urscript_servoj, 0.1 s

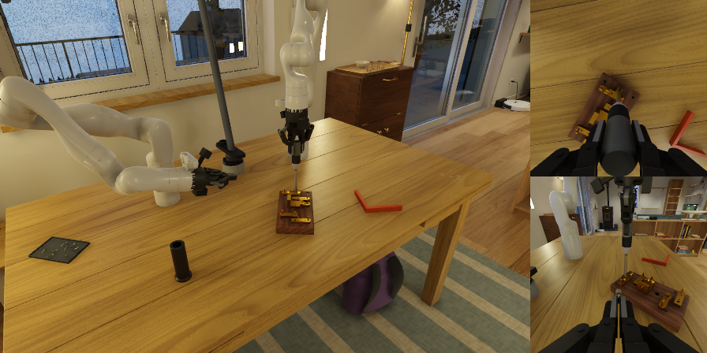R joints -65 63 -51 130 -34 42 144, 333 -190 177, -1 96 -27, 100 1 0, 2. L joints 25 19 -22 102 8 60 139, 357 68 220, 0 0 -100, 16 99 0, 31. Camera 1186 -616 687, -73 49 -48, 57 82 -3
servoj([-1.1391, 1.0970, -0.8913, 2.2733, -0.5951, 0.7299, 2.5150]) # right
rq_move(250) # right
servoj([0.4312, 0.3333, -0.3849, 1.7872, 0.1474, 1.0507, 2.4267]) # left
rq_move(162) # left

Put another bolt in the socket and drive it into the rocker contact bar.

rq_move(255) # right
servoj([0.4289, 0.3300, -0.3859, 1.7975, 0.1463, 1.0332, 2.4274]) # left
rq_move(255) # left
